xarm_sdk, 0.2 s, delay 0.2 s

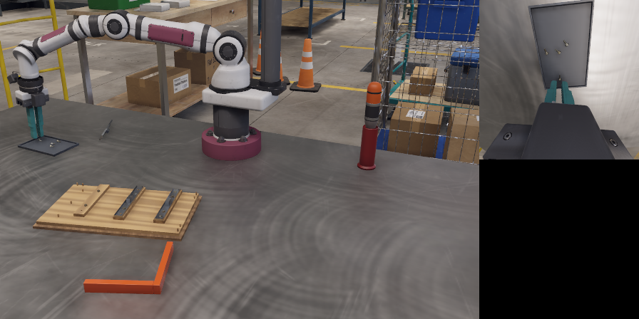R 186 -555 786, -1 -9 -100, 97 -23 1, 10. Camera 1176 582 1318, -82 -39 -41, -42 91 -1
arm.set_servo_cartesian([185.9, -555.4, 786.4, 179.5, 5.2, 76.8])
arm.set_gripper_position(102)

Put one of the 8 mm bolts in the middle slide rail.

arm.set_servo_cartesian([186.5, -555.1, 780.5, 179.5, 5.1, 76.9])
arm.set_gripper_position(104)
